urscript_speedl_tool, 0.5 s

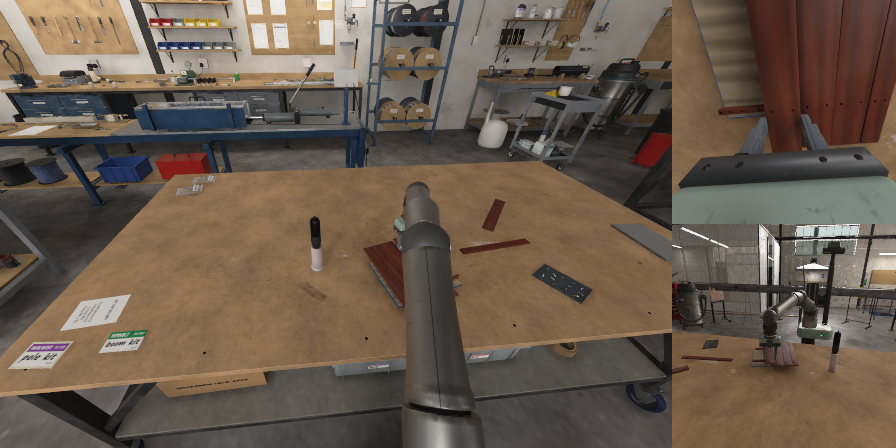R 269 640 731, 0 100 0, -93 0 -36, 47. Base. Camera 1455, 0 60 80, 100 0 0

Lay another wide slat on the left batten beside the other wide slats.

speedl(in_tool([-0.002, 0.000, 0.007, 0.00, 0.00, 0.00]), a=5)
rq_move(169)
set_base([0.000, 0.000, 0.000])
